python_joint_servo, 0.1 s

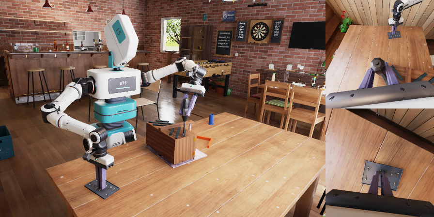R joints 68 51 -79 78 -102 81 99, 523 -352 784, 0 0 -100, -95 -30 -1, 9. L joints 121 33 -121 71 -35 64 129, 593 114 1077, 15 -55 -82, -96 -26 0, 34. Torso joints 340. Base. Camera 1385 -744 1457, -72 63 -30, 65 76 4
right.servo_j([1.195, 0.886, -1.377, 1.358, -1.778, 1.422, 1.733])
right.gripper.move(0.009)
left.servo_j([2.110, 0.568, -2.104, 1.238, -0.620, 1.109, 2.254])
left.gripper.move(0.034)
torso.move(0.340)
base.move(0.000, 0.000, 0.000)

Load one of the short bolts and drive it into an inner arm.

right.servo_j([1.184, 0.880, -1.380, 1.347, -1.783, 1.407, 1.712])
left.servo_j([2.108, 0.569, -2.104, 1.240, -0.620, 1.105, 2.253])
left.gripper.move(0.024)
